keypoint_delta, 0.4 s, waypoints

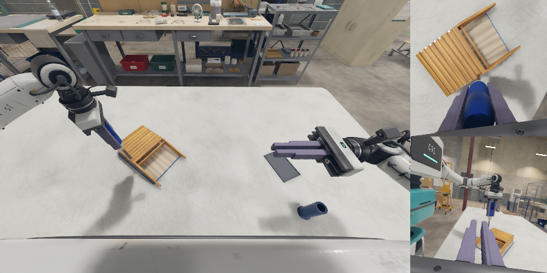R 193 306 194, -100 0 0, 0 0 100, 10. L -332 411 297, 0 100 0, 49 0 -87, 37. Base. Head 0 52. Camera 611, 0 79 62, 100 0 0

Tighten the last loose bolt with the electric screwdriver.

R500500500500500495500500504 L501500496482500533518500469 B500500500 E500501
